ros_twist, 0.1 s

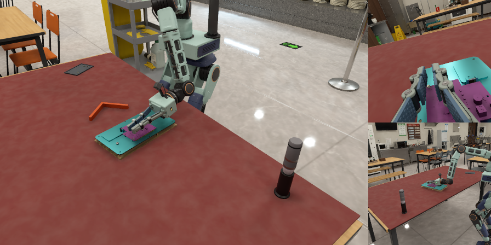R 657 316 73, 98 -4 -20, -4 -100 0, 13. Base. Camera 1185 1017 671, -63 -54 -56, -65 76 -1

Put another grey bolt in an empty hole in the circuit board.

twist: {linear: {x: -0.098, y: -0.166, z: 0.005}, angular: {x: 0.09, y: 0.44, z: -0.11}}
gripper: {position: 0.012}
cmd_vel: {linear: {x: 0.000, y: 0.000}, angular: {z: 0.00}}
